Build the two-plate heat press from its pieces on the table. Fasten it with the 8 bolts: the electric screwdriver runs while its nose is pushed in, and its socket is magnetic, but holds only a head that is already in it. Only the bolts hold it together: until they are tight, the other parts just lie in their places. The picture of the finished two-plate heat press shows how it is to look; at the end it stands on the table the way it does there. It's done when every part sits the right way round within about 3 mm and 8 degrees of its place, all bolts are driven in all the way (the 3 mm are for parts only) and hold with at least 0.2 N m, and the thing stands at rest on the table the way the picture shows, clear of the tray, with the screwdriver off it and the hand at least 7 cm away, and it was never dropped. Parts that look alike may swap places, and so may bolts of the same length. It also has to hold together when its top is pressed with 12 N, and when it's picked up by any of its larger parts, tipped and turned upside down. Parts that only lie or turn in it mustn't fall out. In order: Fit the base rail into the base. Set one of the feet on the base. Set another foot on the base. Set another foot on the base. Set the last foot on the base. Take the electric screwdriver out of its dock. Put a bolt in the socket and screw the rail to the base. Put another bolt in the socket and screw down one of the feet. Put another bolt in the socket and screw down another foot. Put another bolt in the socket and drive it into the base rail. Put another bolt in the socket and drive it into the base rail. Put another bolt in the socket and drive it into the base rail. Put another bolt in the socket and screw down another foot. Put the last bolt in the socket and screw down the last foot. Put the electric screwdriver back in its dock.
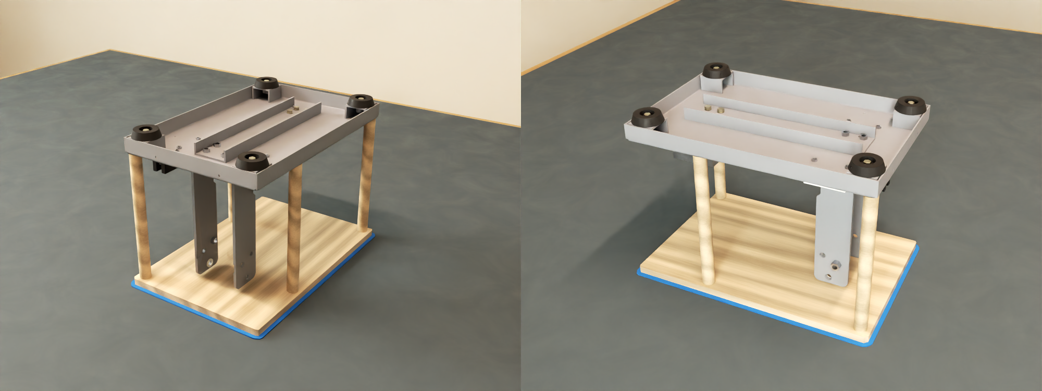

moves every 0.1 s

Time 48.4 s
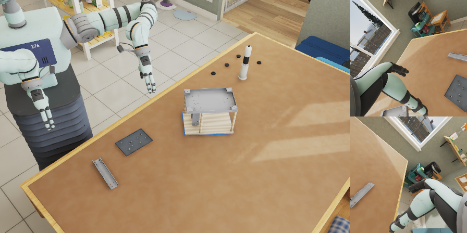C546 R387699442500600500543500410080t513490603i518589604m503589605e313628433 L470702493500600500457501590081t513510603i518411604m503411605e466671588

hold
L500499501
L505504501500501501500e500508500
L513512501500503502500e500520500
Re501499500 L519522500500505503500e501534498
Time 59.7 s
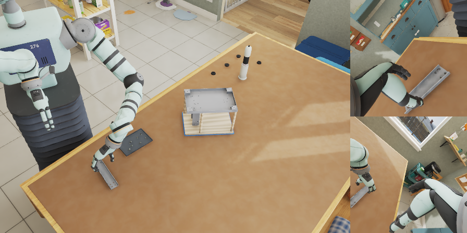C546 R387699442500600500543500410080t513490603i518589604m503589605e314627433 L426767441500600500580500560058t513496604i518426605m504425605e452725525

L498501500500501500500
L497506500
L496512500
L495516499500501500500
L495515499
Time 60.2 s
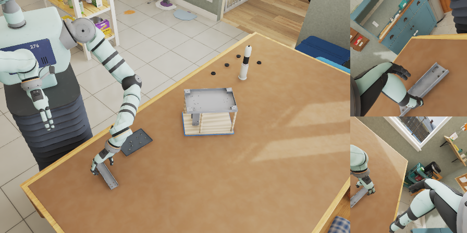C546 R387699442500600500543500410080t513490603i518589604m503589605e314627433 L424773440500600500581500558058t513496604i518426605m504425605e449727524

L497511500
L498509500
L498508500
L499507501
L500506501
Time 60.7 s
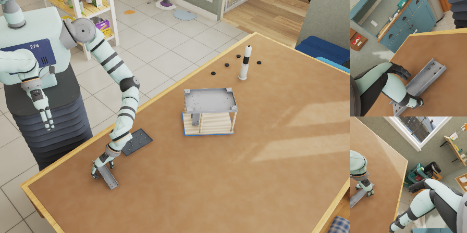C546 R387699442500600500543500410080t513490603i518589604m503589605e314627433 L424779440500600500581500558058t513496604i518426605m504425605e447729524

L499504501
L499501500
hold
hold
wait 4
Lt500494500i500505500m500505500
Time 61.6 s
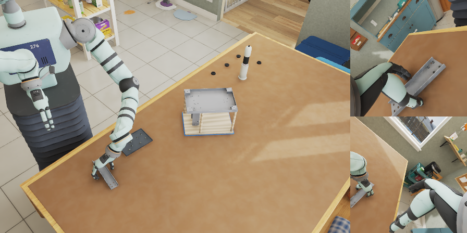C546 R387699442500600500543500410080t513490603i518589604m503589605e314627433 L424780440500600500581500558058t513496604i518426605m504425605e446729524

hold
Lm500505500
Lt500495500i500505500m500505500
Lt500495500i500505500m500505500
Li500505500m500505500
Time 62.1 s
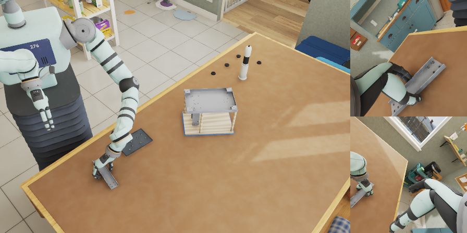C546 R387699442500600500543500410080t513490603i518589604m503589605e314627433 L424780440500600500581500558041t513488604i518434605m504433605e446729524

Lt500496500i500505500m500505500
Lt500496500i500505500m500505500
Lt500496500i500505500m500505500
Lt500501500i500505500m500505500
Li500503500m500505500
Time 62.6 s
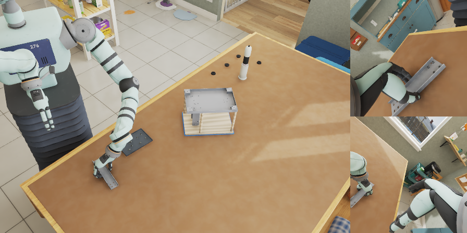C546 R387699442500600500543500410080t513490603i518589604m503589605e314627433 L424780440500600500581500558033t513485605i518439606m504439606e446729524

Lt500496499i500503499m500501499
Lt501488498i500506498m500503499
Lt501482496i500510497m500504498
Lt501483497
Li500510498m500505499
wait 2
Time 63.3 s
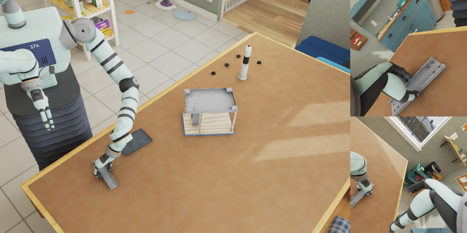C546 R387699442500600500543500410080t513490603i518589604m503589605e314627433 L424780440500600500581500558025t513480604i518444605m504442605e446729524

L499499501
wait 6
L499496501
L499493501
L499488500
L499482500m500505498
L499474501
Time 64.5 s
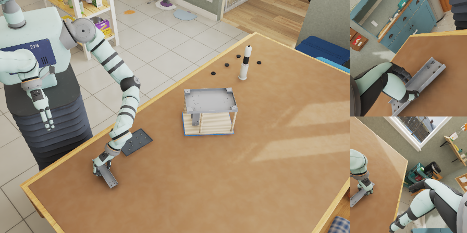C546 R387699442500600500543500410080t513490603i518589604m503589605e314627433 L424776440500600500581500558025t513480604i518444605m504442605e448728524

L500469501
L500474501i499509497
L499482501
L499491500
hold
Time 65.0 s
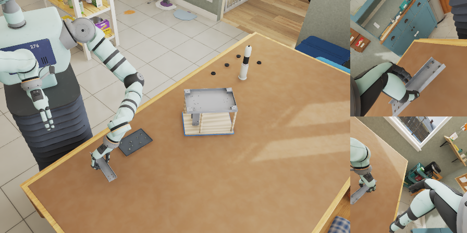C546 R387699442500600500543500410080t513490603i518589604m503589605e314627433 L424765440500600500581500558025t513480604i518444605m503442605e452724524

hold
L499498501
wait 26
Li499509498
hold
hold
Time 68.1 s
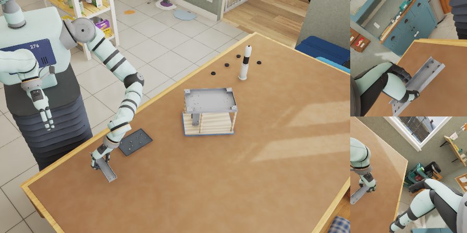C546 R387699442500600500543500410080t513490603i518589604m503589605e314627433 L424765440500600500581500558025t513480604i517443605m503443605e452724524

Lt501484496i500511497m500507498
hold
hold
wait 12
Lm501506498
hold
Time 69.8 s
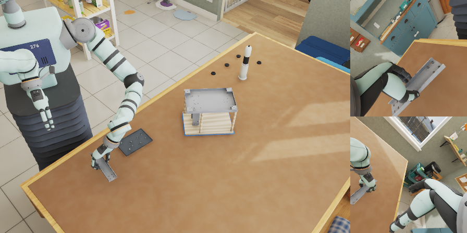C546 R387699442500600500543500410080t513490603i518589604m503589605e314627433 L424765440500600500581500558024t513480604i518444605m503443605e452724524

hold
hold
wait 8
L502495500500499500500
L506492498500497500500
L514486495500494500500
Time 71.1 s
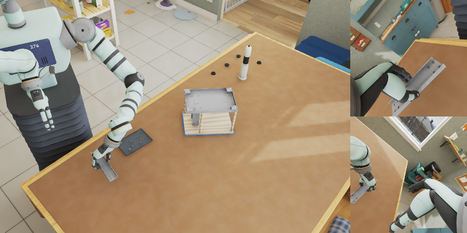C546 R387699442500600500543500410080t513490603i518589604m503589605e314627433 L425764440500600500580500560024t513480604i518444605m504443605e453723524

L522479492500492499500
L527476490500490499500
L529475490500488500500
L530473489500488500500
L530473489500489500500
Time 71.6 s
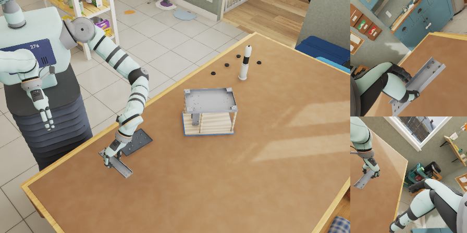C546 R387699442500600500543500410080t513490603i518589604m503589605e314627433 L439753435500600500569500573024t513480604i518444605m504443605e458716522

L530474489499489499500
L530474489499488499500
L530473489500488500500
L529473489500488500500
L528474489500489499500
